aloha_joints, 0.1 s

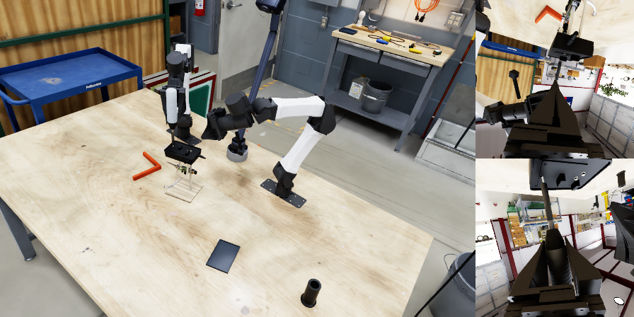R joints 41 -17 99 33 91 0, 346 -51 309, 69 59 -42, -65 76 0, 36. L joints 34 -25 114 30 58 -16, 290 53 265, 34 -85 -41, 93 37 0, 0. Camera 1019 725 921, -65 -46 -60, -63 77 9
[0.585, -0.443, 1.990, 0.520, 1.020, -0.280, 0.00, 0.721, -0.303, 1.732, 0.574, 1.584, 0.003, 0.47]

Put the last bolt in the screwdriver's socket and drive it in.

[0.585, -0.443, 1.990, 0.520, 1.020, -0.280, 0.00, 0.714, -0.298, 1.719, 0.587, 1.577, 0.001, 0.34]
